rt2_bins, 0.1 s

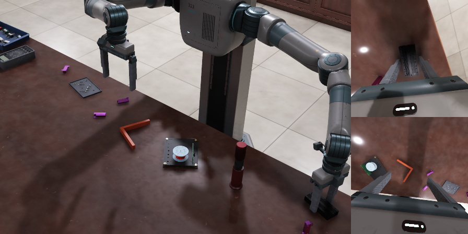R 664 21 268, 0 0 -100, 0 -100 0, 128. L 496 814 17, 0 0 -100, -94 33 0, 65. Base. Camera 1708 1122 1217, -63 -50 -60, -63 77 2

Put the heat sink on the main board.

0 128 128 128 128 128 128 0 128 128 128 128 128 128 170 128 128 128
